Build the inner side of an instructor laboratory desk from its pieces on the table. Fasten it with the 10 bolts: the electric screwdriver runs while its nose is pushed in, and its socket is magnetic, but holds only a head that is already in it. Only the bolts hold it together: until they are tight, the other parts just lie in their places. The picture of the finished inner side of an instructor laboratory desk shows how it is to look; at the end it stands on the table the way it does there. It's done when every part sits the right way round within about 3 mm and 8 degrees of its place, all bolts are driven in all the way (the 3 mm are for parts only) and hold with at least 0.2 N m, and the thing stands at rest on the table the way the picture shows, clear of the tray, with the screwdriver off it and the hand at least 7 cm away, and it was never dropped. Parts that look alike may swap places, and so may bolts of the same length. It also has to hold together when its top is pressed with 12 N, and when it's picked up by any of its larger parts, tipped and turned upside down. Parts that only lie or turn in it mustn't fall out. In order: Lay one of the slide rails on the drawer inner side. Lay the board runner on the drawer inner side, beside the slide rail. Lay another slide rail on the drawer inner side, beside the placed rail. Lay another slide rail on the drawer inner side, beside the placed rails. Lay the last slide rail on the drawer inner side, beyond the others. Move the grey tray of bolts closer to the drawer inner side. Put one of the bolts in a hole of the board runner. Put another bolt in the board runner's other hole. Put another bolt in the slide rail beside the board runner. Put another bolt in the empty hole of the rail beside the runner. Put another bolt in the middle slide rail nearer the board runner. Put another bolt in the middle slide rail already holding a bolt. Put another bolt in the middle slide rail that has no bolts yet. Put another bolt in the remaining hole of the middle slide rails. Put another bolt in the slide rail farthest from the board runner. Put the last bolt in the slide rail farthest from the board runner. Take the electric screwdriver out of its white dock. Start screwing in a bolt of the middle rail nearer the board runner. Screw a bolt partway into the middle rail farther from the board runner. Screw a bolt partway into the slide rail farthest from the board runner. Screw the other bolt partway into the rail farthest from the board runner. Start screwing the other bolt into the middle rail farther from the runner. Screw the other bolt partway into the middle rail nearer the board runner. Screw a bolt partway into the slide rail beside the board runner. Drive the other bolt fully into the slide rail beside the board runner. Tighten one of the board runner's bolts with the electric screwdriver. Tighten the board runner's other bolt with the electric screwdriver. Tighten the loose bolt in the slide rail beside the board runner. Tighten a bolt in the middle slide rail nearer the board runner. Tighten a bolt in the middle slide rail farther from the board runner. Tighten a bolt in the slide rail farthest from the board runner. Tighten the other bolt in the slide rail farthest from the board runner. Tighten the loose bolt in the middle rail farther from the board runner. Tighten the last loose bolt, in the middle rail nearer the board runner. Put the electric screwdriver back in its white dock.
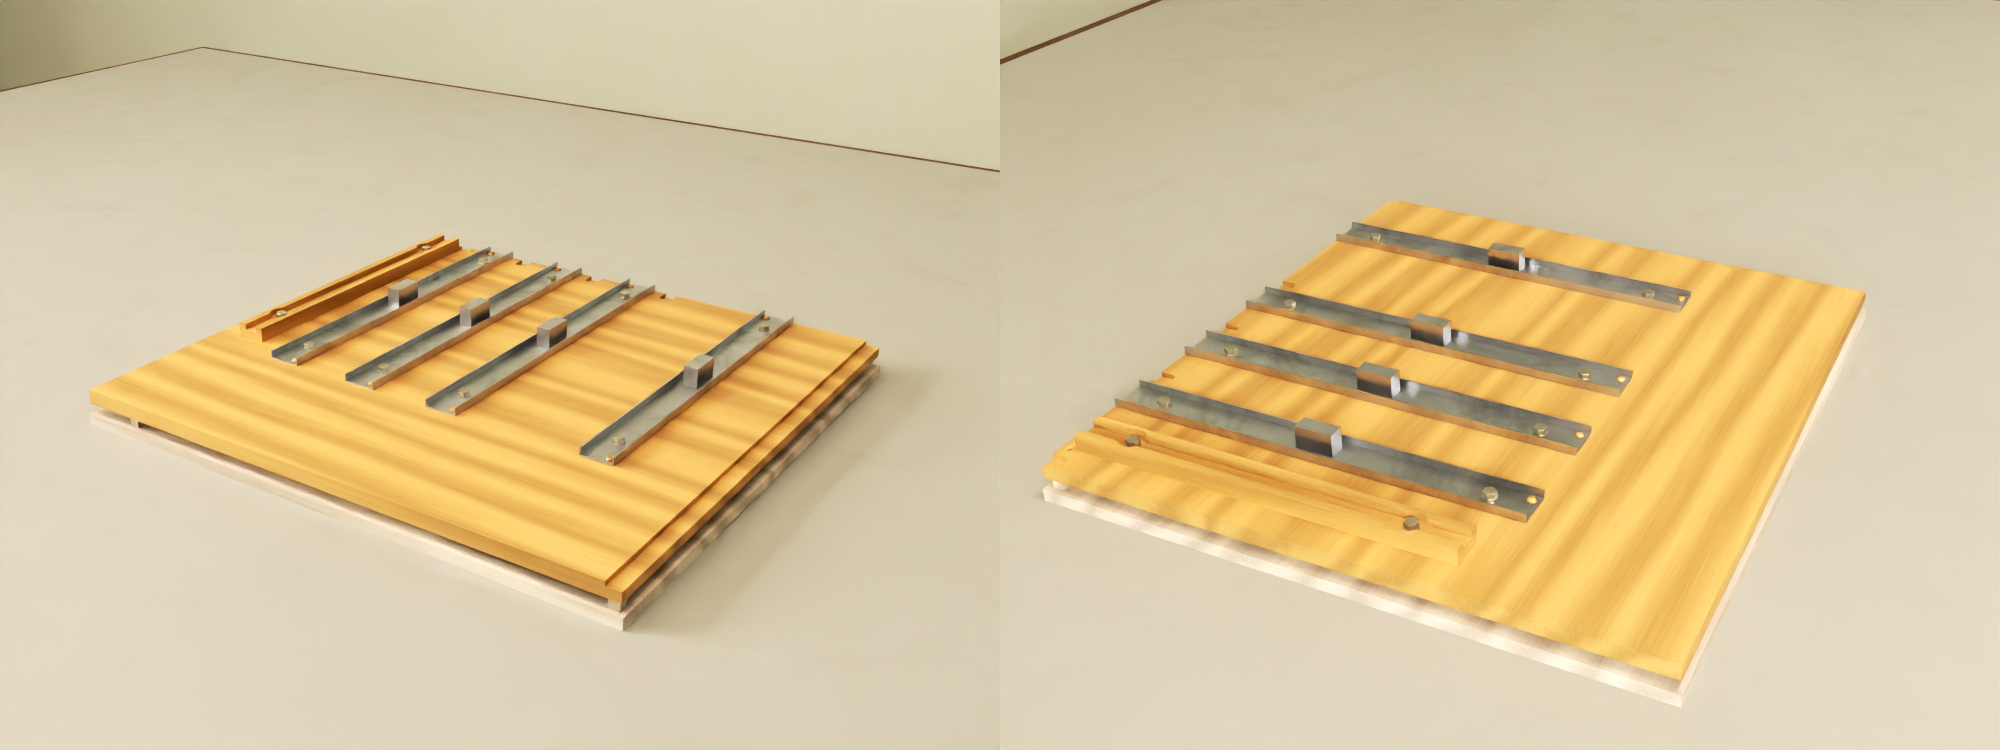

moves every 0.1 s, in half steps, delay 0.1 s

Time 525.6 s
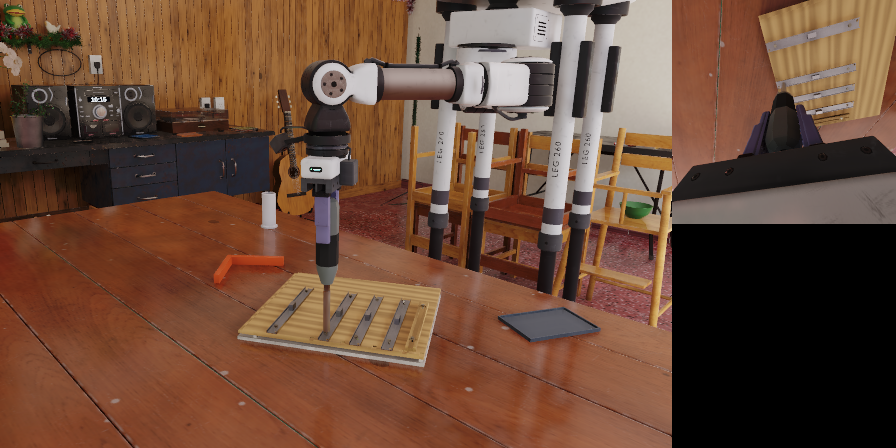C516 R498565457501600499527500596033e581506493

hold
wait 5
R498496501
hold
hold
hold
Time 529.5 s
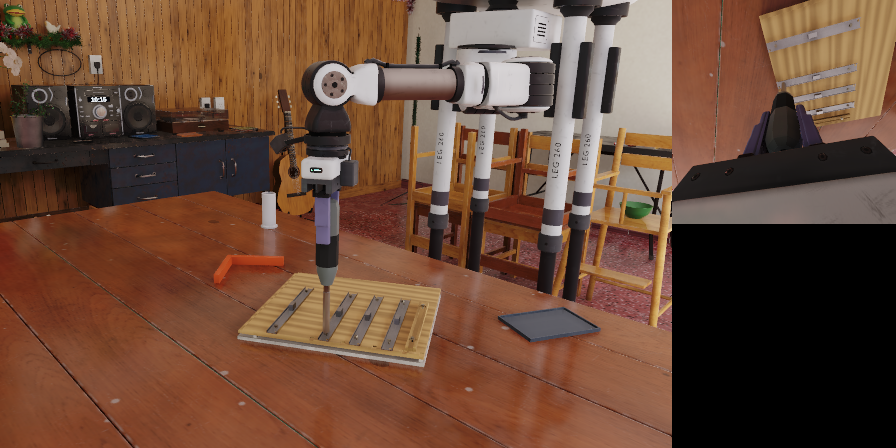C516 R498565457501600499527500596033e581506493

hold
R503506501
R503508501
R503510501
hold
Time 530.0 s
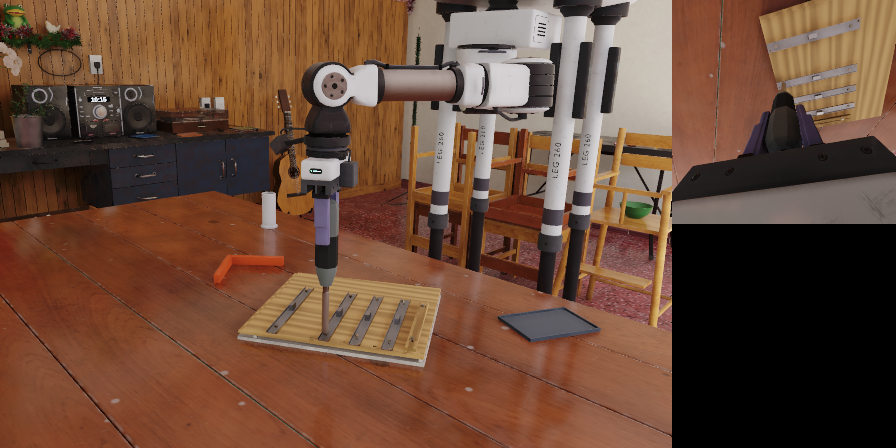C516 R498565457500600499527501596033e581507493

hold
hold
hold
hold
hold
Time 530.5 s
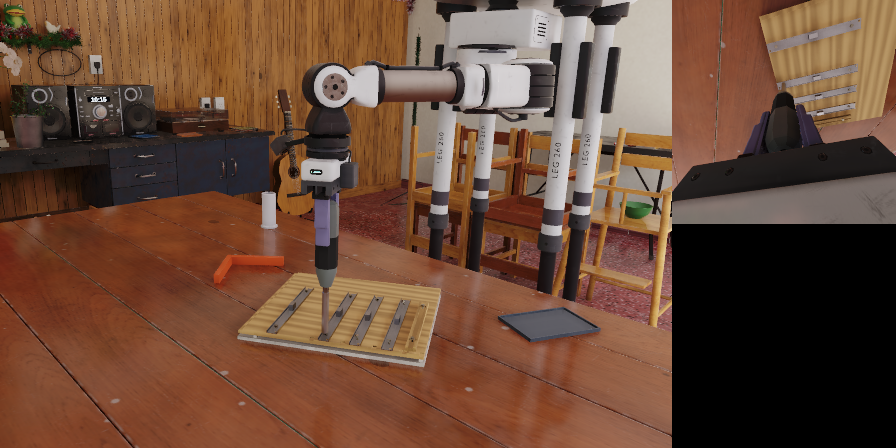C516 R498566457500600499527501596033e581507493

R503508501
R503510501
hold
hold
hold
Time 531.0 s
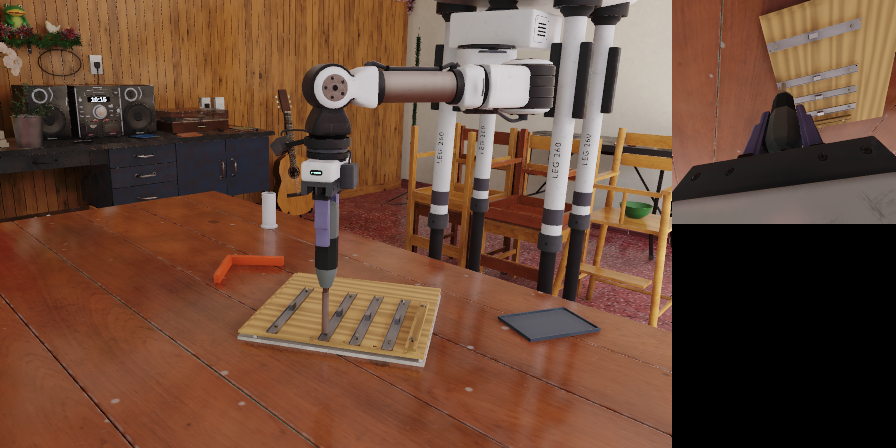C516 R498566457500600499527501596033e581507493

hold
hold
hold
hold
hold
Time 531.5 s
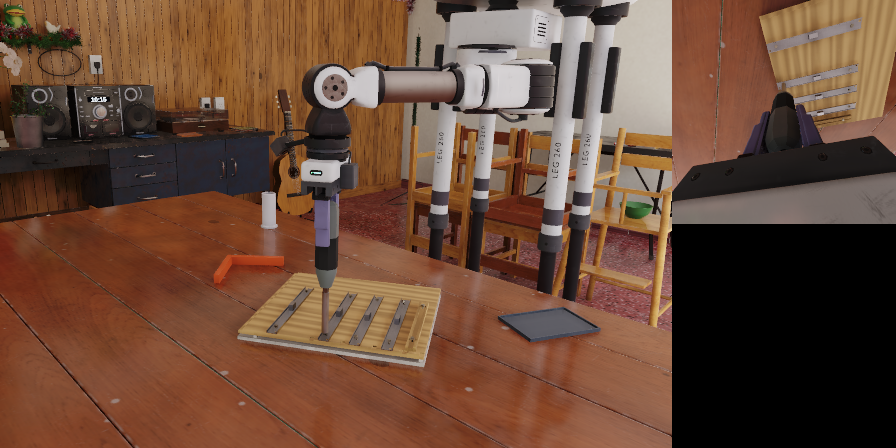C516 R498566457500600499527501596033e581507493

hold
R503508501
R503510501
hold
hold
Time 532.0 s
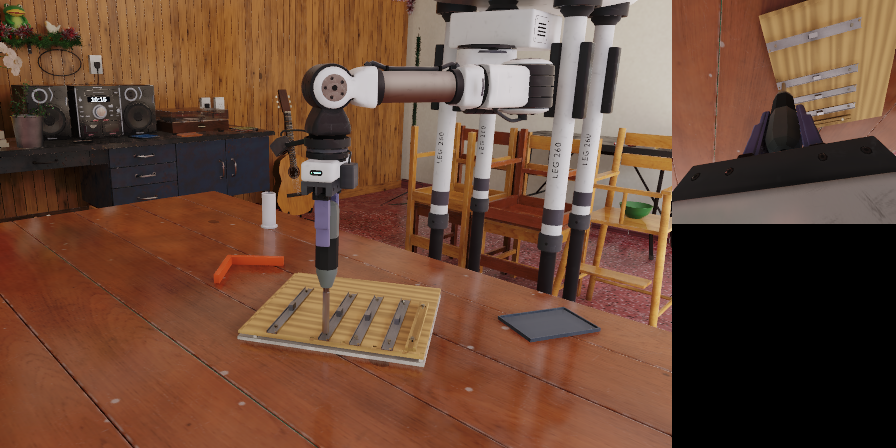C516 R498566457501600499527501596033e581507493

hold
hold
hold
hold
hold
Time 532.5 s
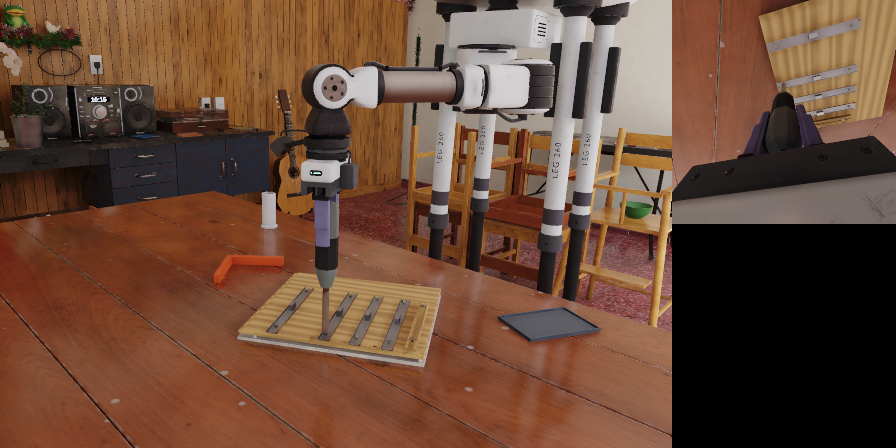C516 R498566457501600499527501596033e581507493

hold
hold
hold
hold
R503508501
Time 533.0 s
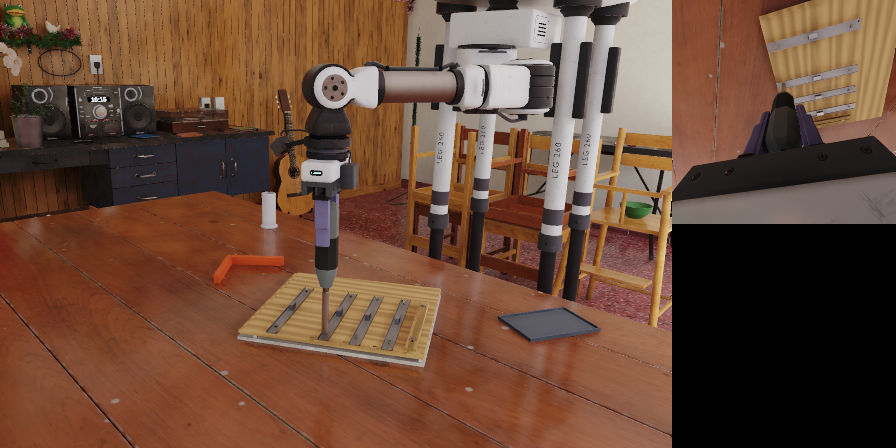C516 R498566457500600499527501596033e581507493

R503502501
R502494499
R502490499
R503492501
hold
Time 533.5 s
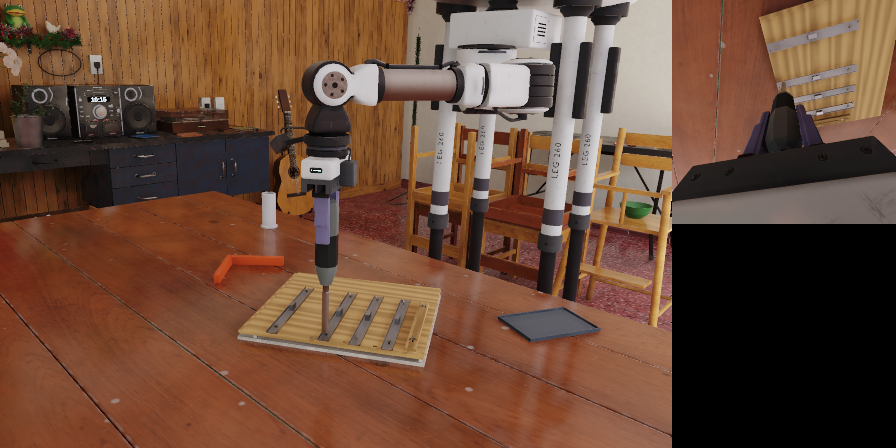C516 R498565457501600500527500596033e581506493

hold
hold
hold
hold
hold
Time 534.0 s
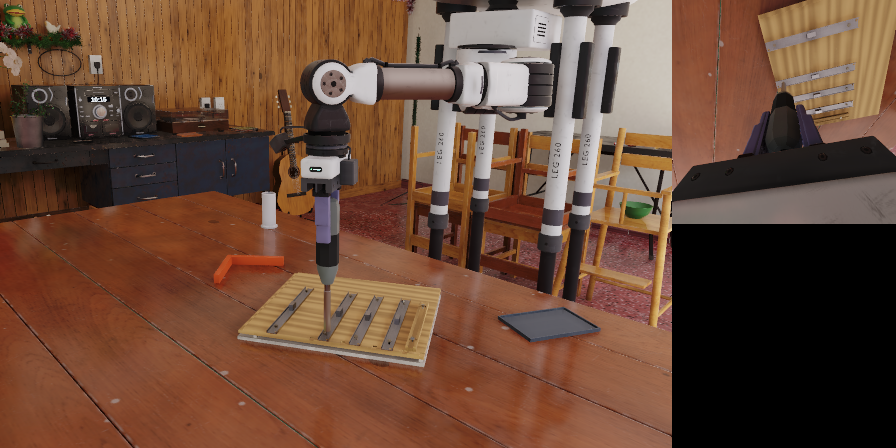C516 R498564457502600500527500596033e580506493

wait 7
R500498500
R497498499
hold
hold
hold
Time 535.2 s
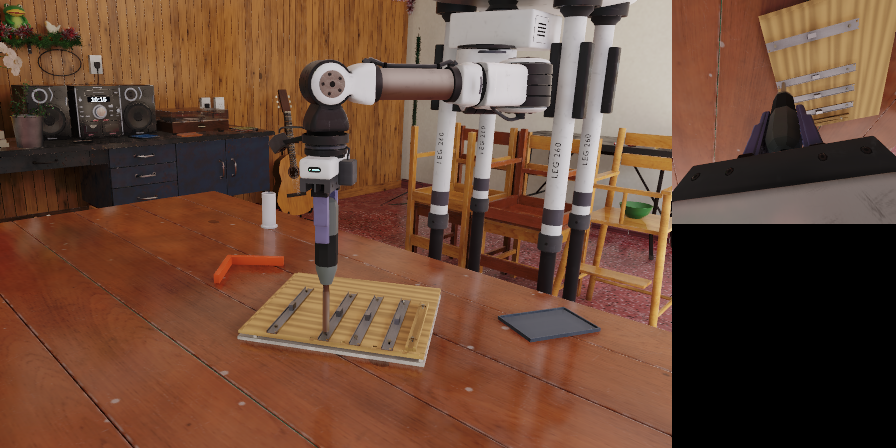C516 R498565457502600500527500596033e580506493

hold
hold
hold
hold
hold
R503496501
hold
hold
R500498500
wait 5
R500496500
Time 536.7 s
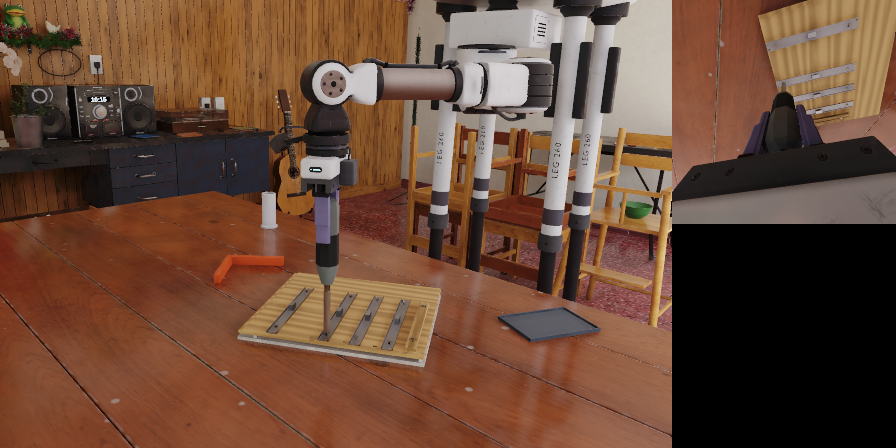C516 R498564457502600500527500596033e580506493

hold
hold
hold
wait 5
R498500501
hold
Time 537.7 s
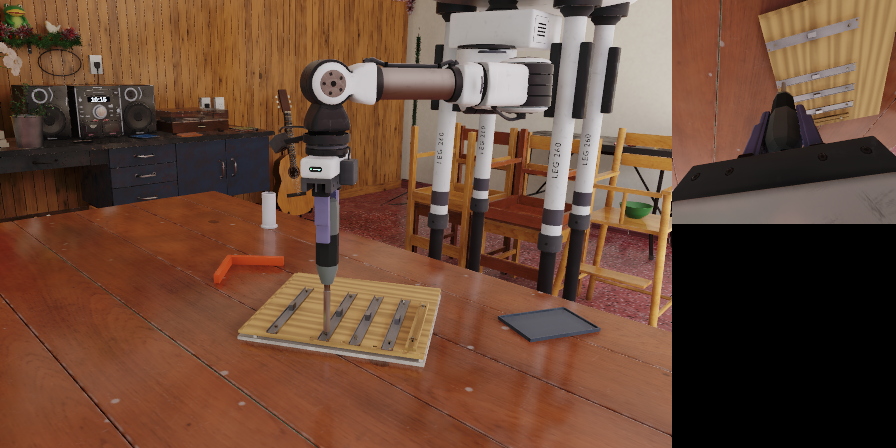C516 R498565457502600500527500596033e580506493

R501500502
R503500501
R503502501500500500500
hold
hold
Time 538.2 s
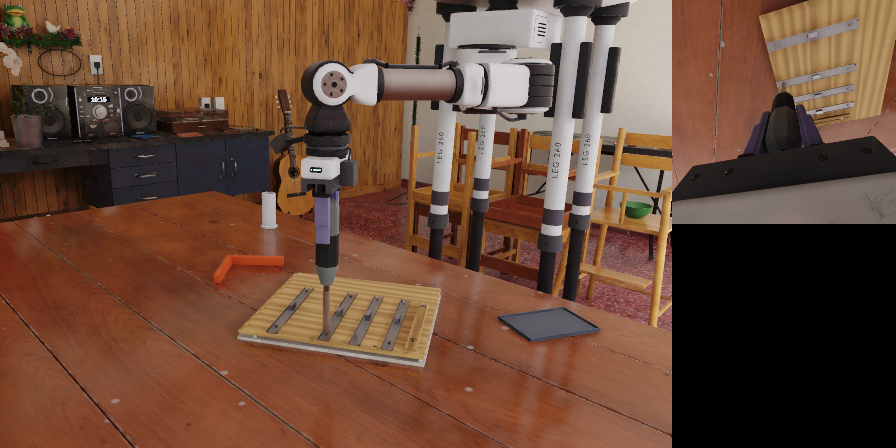C516 R498565457501600499527500596033e581506493

hold
hold
hold
hold
R500500500
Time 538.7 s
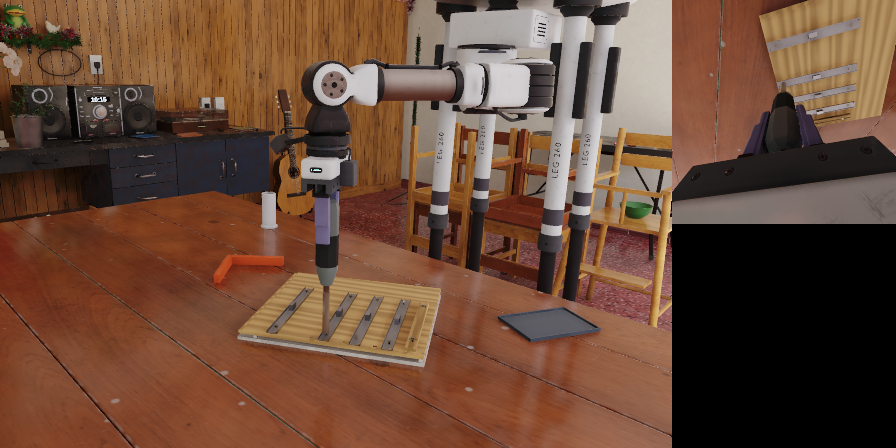C516 R498565457501600499527501596033e581507493

hold
R501496502
hold
R501494502
hold
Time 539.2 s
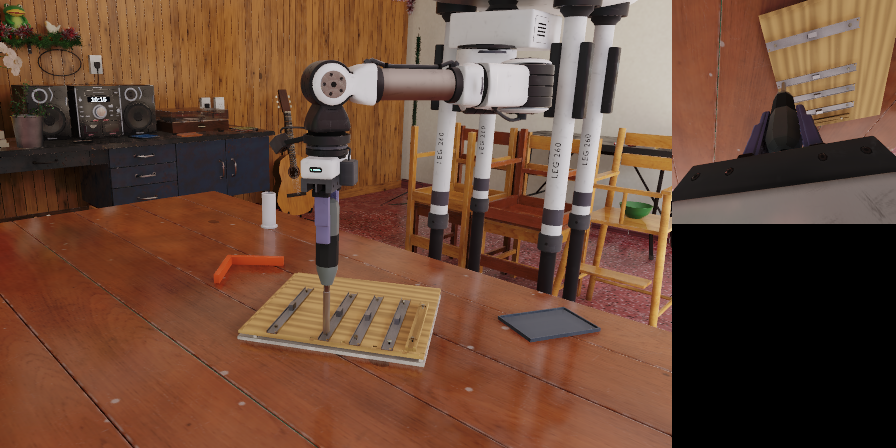C516 R498565457502600500527500596033e580506493

hold
hold
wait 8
R501496497
hold
hold
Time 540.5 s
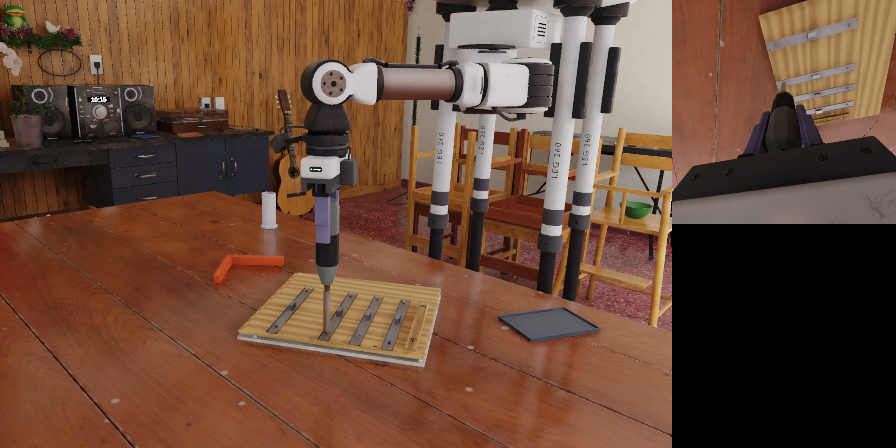C516 R498564457502600500527500596033e580506493

hold
hold
hold
hold
hold
R501498502
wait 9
R499496503
Re500492500
hold
R500498500
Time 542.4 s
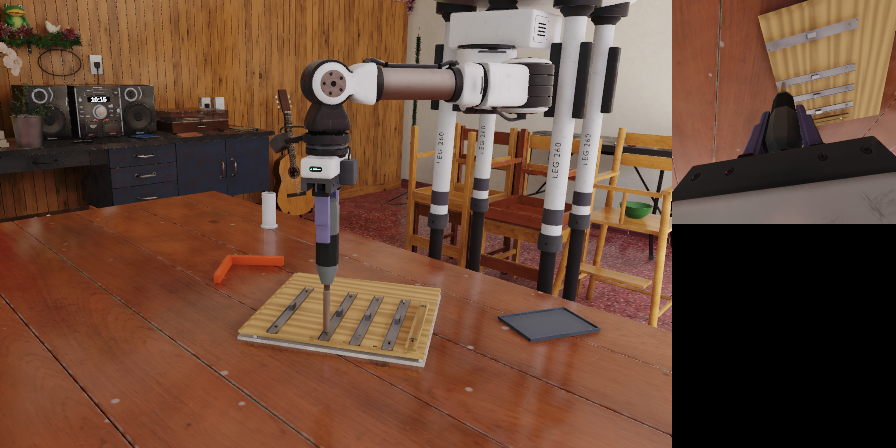C516 R498564457502600500527500596033e580505493

hold
hold
hold
hold
hold
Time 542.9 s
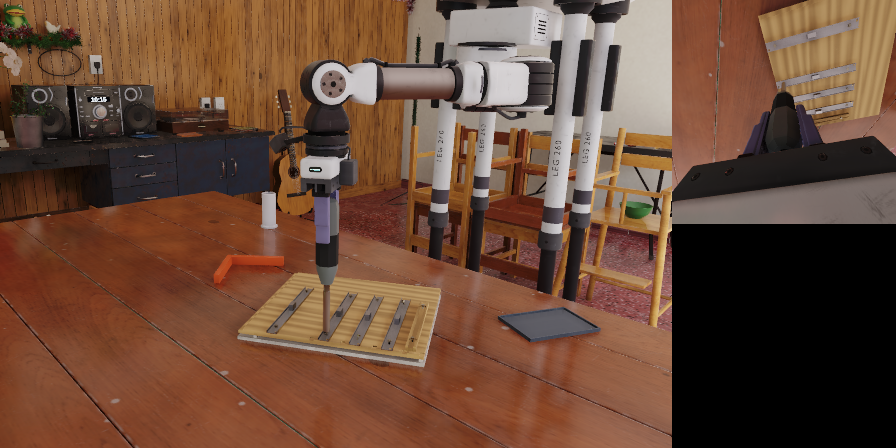C516 R498565457502600500527500596033e580506493

R500498500
hold
R500498500
R500498500
R500500500
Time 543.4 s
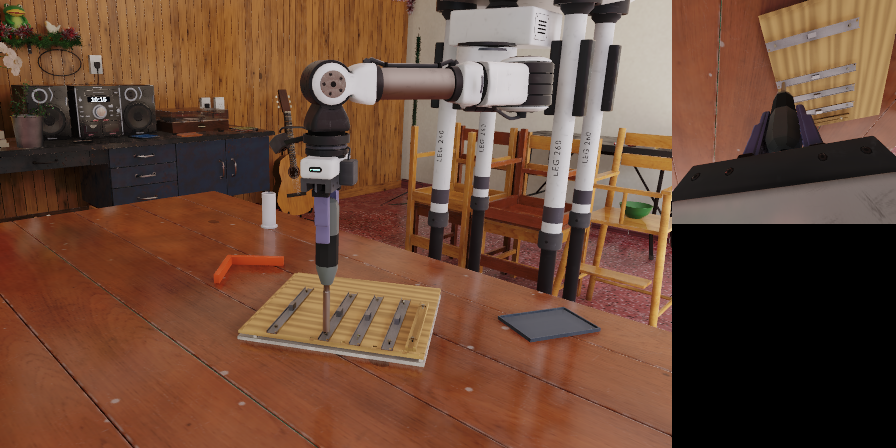C516 R498565457502600500527500596033e580506493

hold
hold
hold
hold
hold
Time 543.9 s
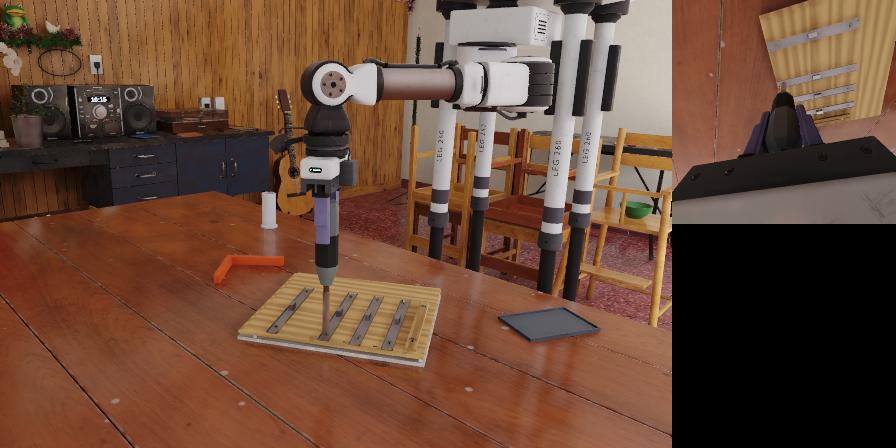C516 R498565457501600499527500596033e580506493

hold
hold
hold
hold
hold
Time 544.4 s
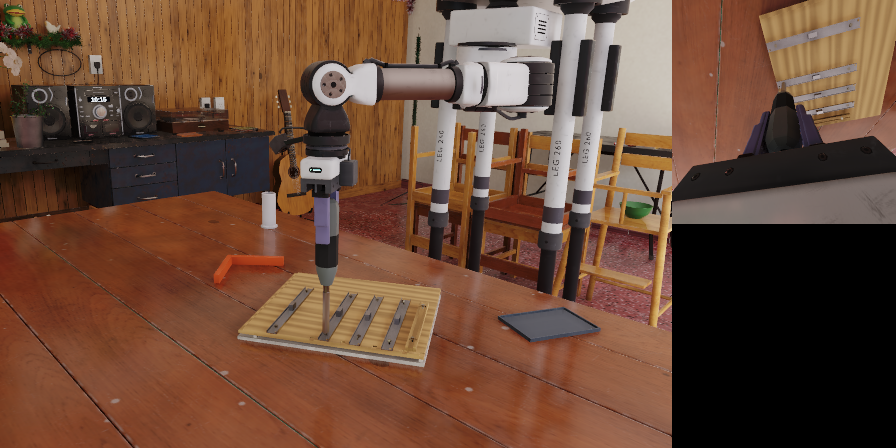C516 R498565457501600499527500596033e580506493

R500502500
R500504500
R501506502
R501508502
R501510502
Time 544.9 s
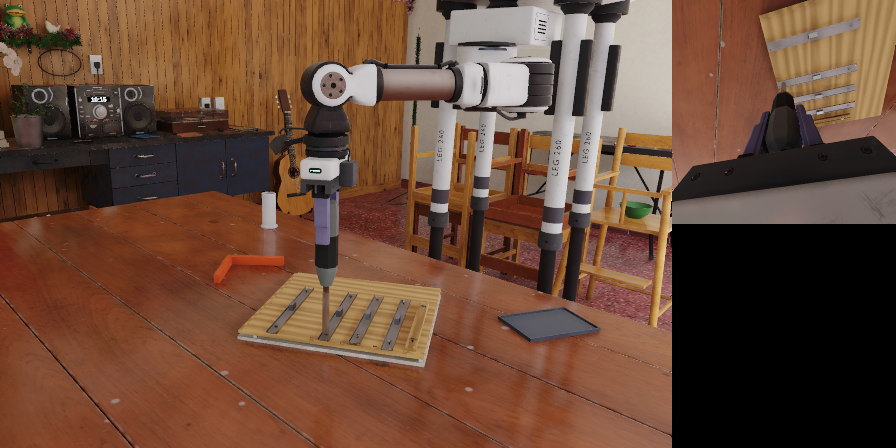C516 R498565457501600499527501596033e580506493

hold
hold
hold
hold
hold
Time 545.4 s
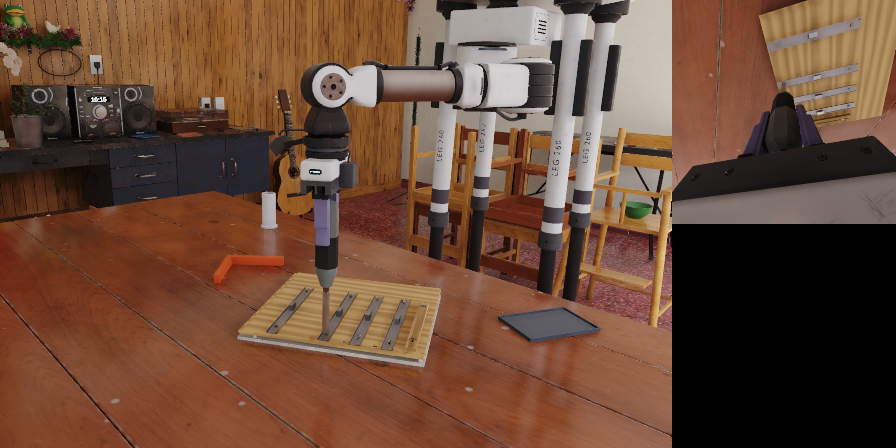C516 R498566457501600499527501596033e580506492

hold
R500508500
R500510500
hold
hold
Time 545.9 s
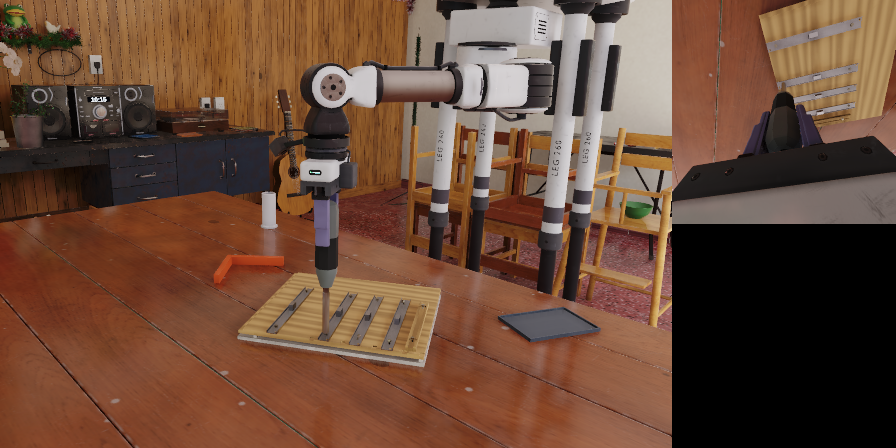C516 R498566457501600499527501596033e580506493

hold
hold
hold
hold
hold
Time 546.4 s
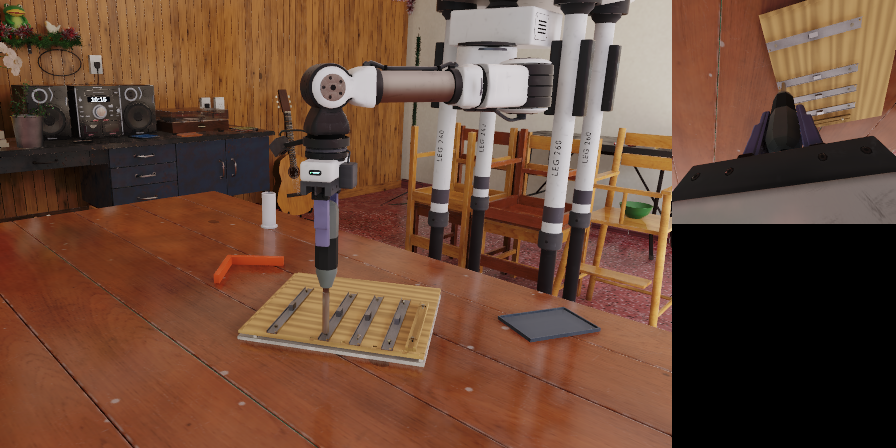C516 R498566457501600499527501596033e580506493

hold
hold
hold
hold
hold
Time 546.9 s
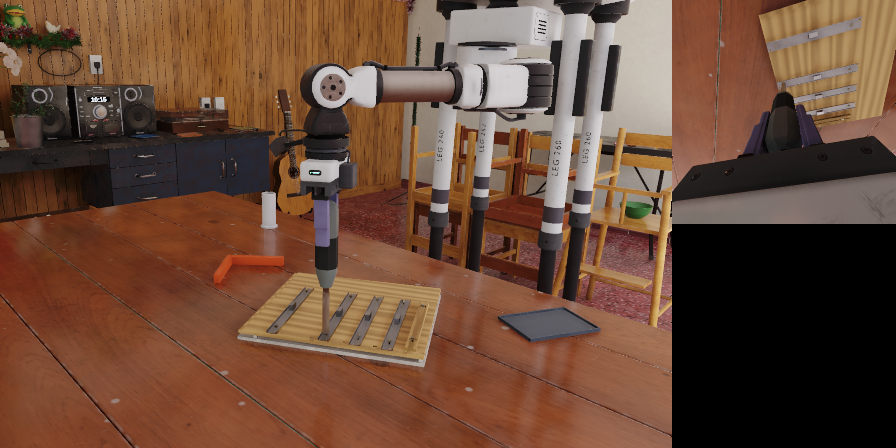C516 R498566457501600499527501596033e580506493

R501510502
hold
hold
hold
hold
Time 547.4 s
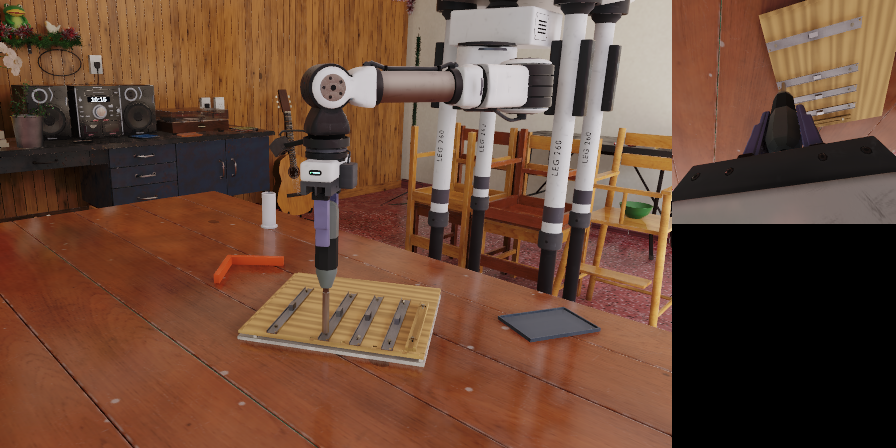C516 R498566457501600499527501596033e580507493

hold
hold
hold
hold
hold
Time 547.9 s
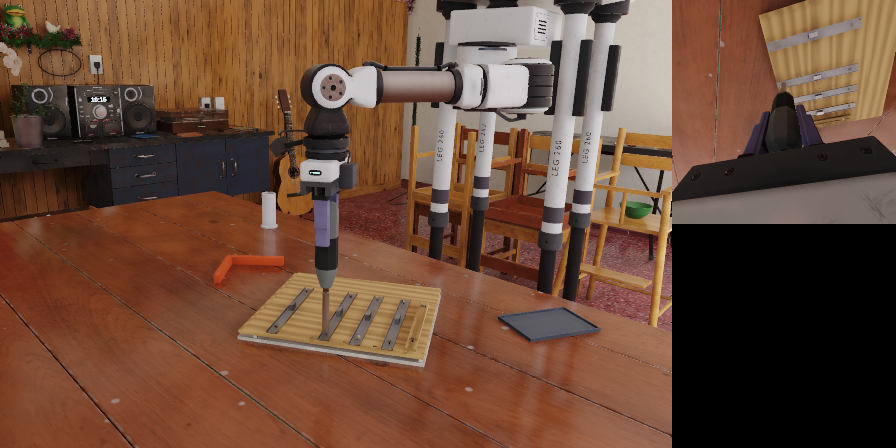C516 R498566457501600499527501596033e580507492

hold
R502510499
hold
hold
hold
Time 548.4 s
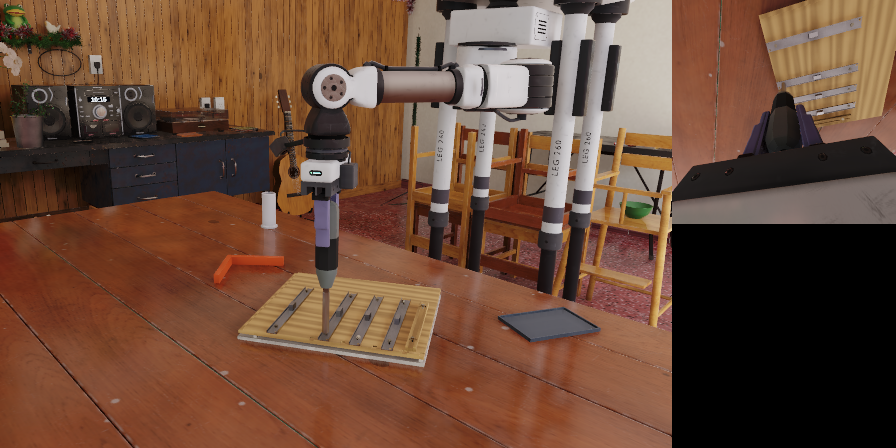C516 R498566457501600499527500596033e580507492

hold
hold
hold
hold
hold
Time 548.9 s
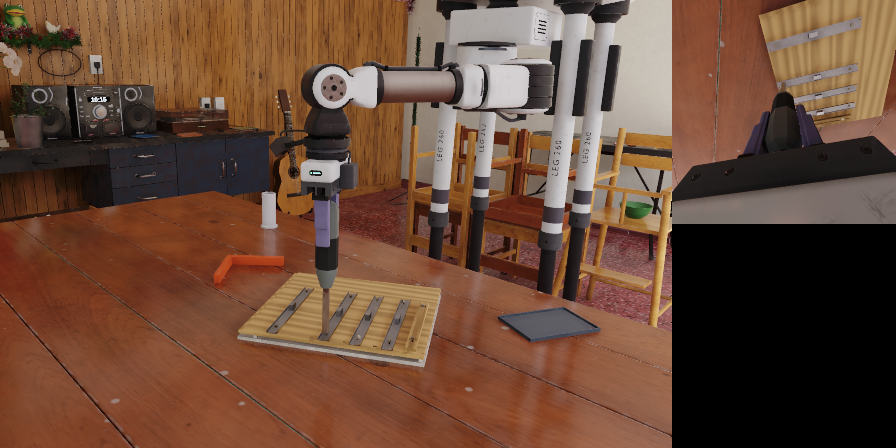C516 R498566457501600499527500596033e580507492

hold
R501508502
R501504502
R501498502
R502494499
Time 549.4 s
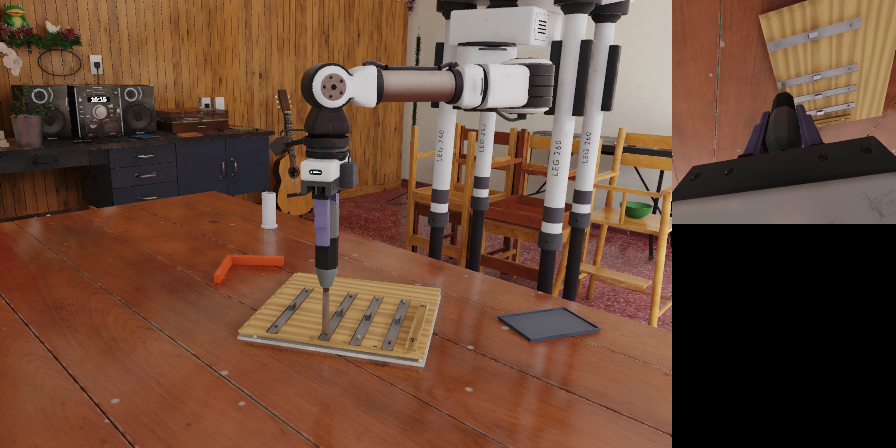C516 R498565457501600499527501596033e580506492

R502492499
hold
hold
hold
R500496500
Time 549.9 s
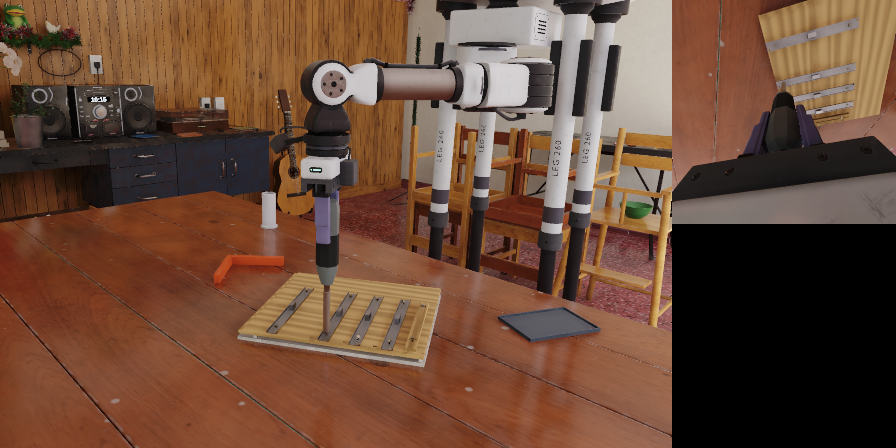C516 R498564457502600500527500596033e580506493

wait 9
R501496502
hold
hold
hold
hold
hold
hold
hold
hold
R500500500
hold
R500500500
hold
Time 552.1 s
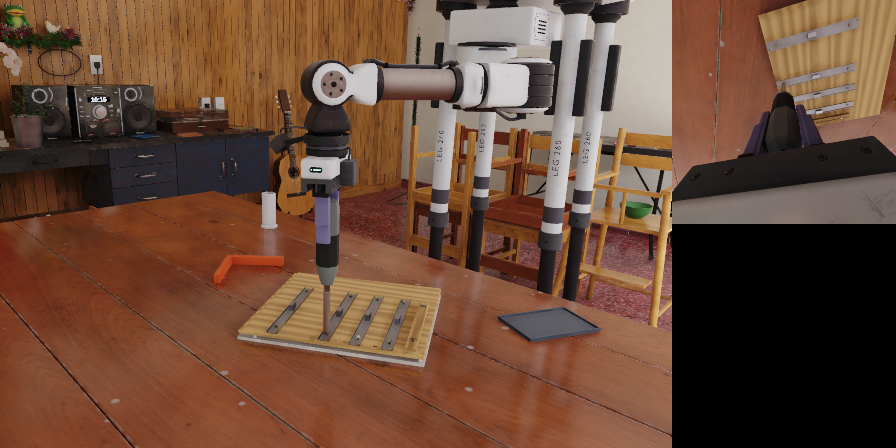C516 R498565457502600500527500596033e580506493

R500500500
hold
hold
hold
hold
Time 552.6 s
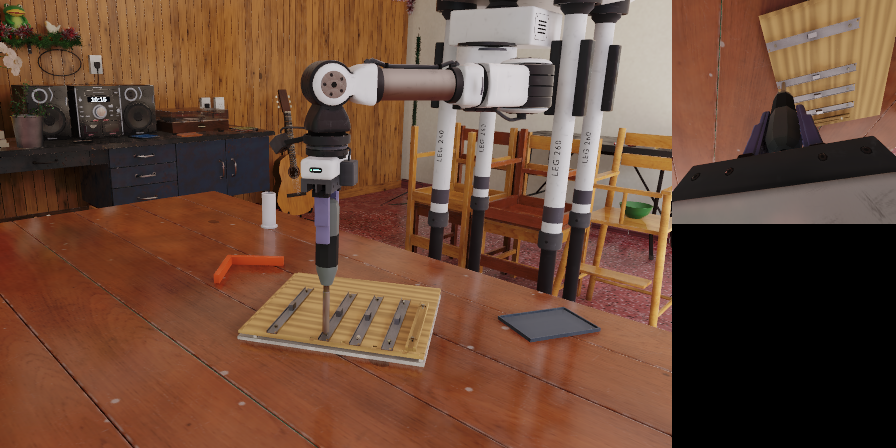C516 R498565457501600500527500596033e580506493

hold
hold
hold
R501498502
hold
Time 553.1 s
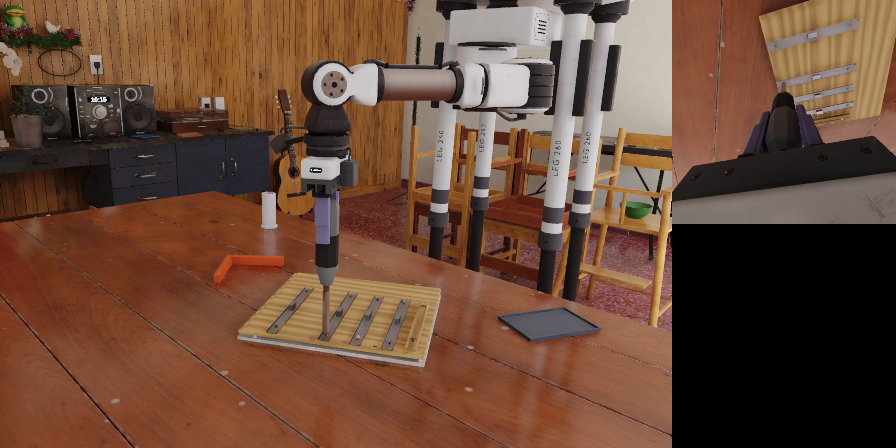C516 R498565457501600500527500596033e580506492

R501496502
R500494500
hold
hold
hold
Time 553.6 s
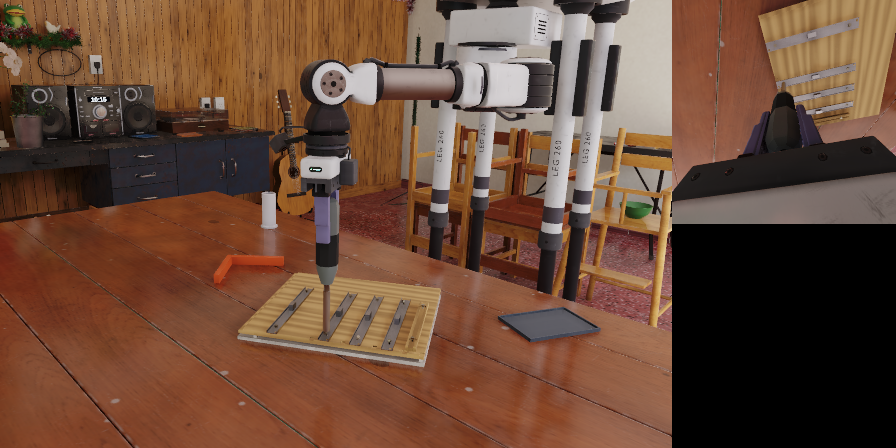C516 R498564457502600500527500596033e580506493

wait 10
R503496501
hold
hold
hold
R500498500
hold
hold
hold
R500498500
hold
hold
hold
hold
hold
hold
hold
hold
R497496499
hold
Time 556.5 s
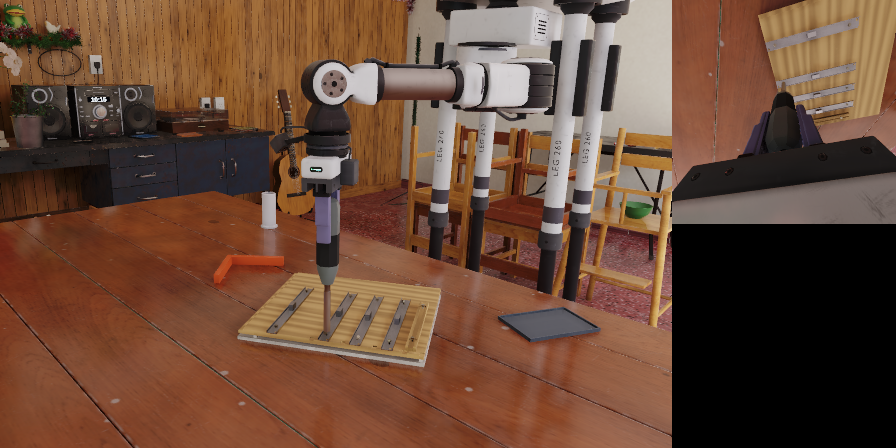C516 R498564457502600500527500596033e580506493

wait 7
R501498502
hold
R503500501
hold
hold
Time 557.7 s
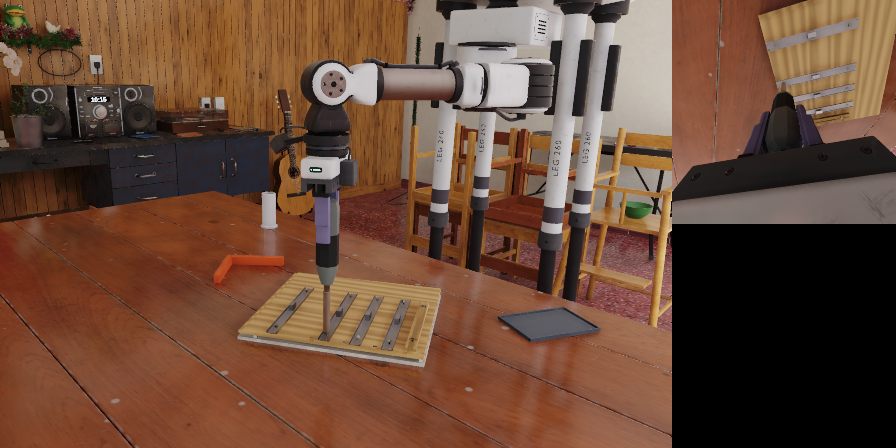C516 R498565457501600500527500596033e581506492

hold
hold
hold
hold
hold
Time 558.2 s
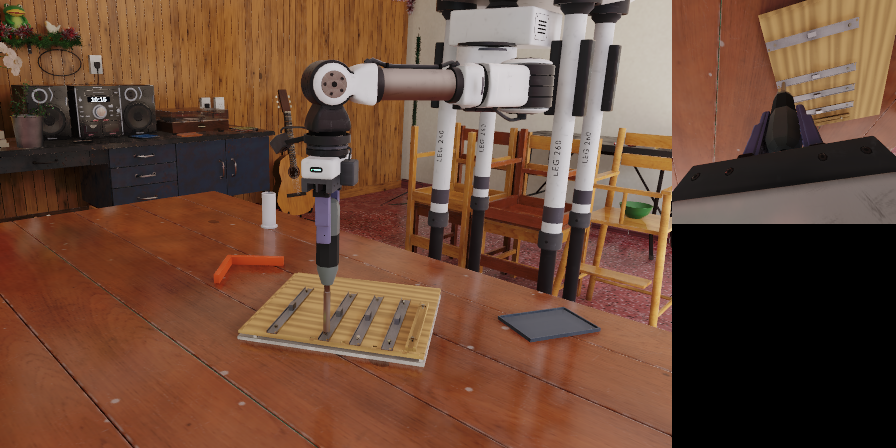C516 R498565457501600500527500596033e580506492

hold
hold
hold
R500500500
R500502500
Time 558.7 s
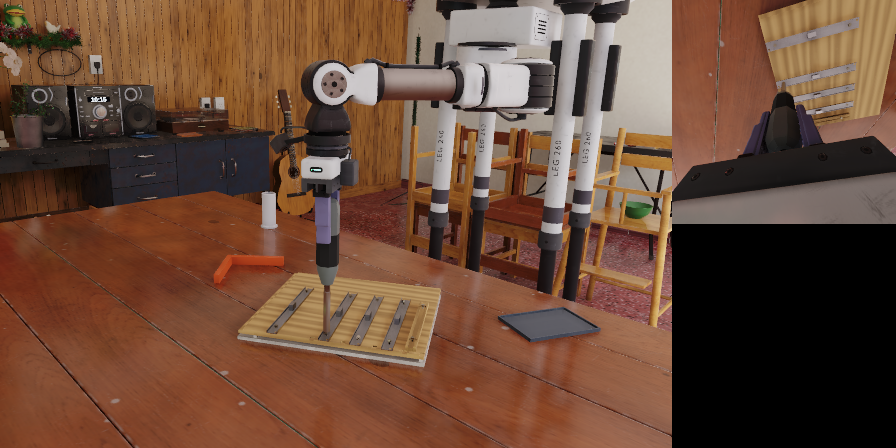C516 R498565457501600500527500596033e580506492

R500504500
R500506500
R500508500
R501508502
R501508502
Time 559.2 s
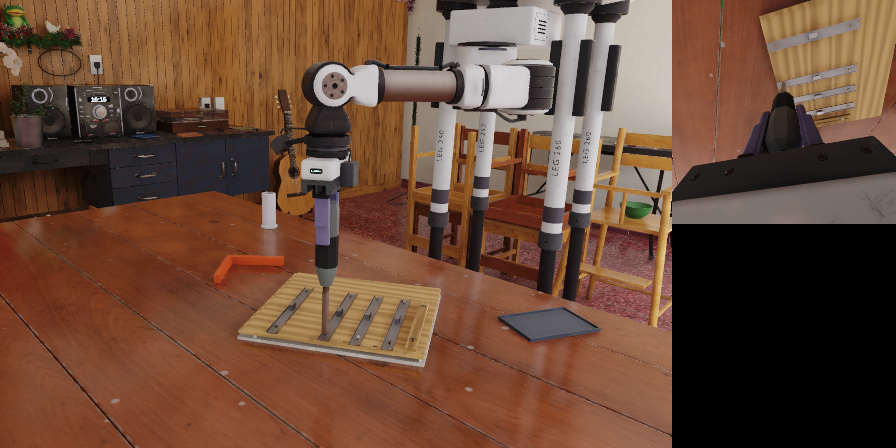C516 R498565457501600499527500596033e581507492

hold
hold
hold
hold
hold
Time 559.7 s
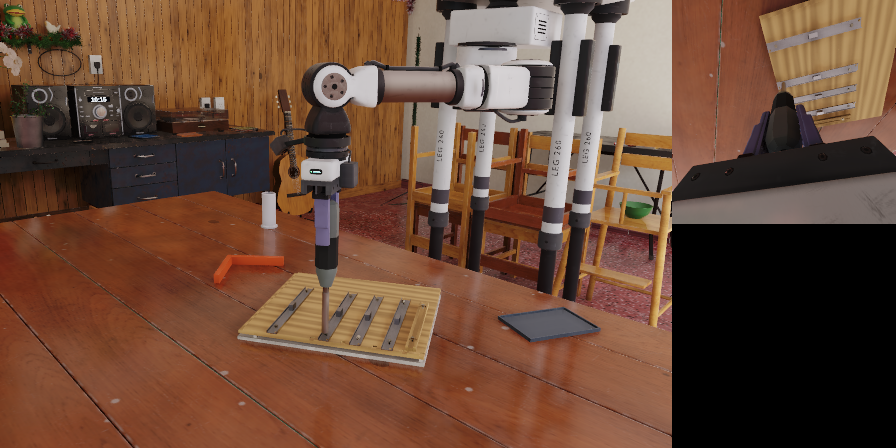C516 R498565457502600500527499596033e580507492

hold
hold
hold
hold
hold
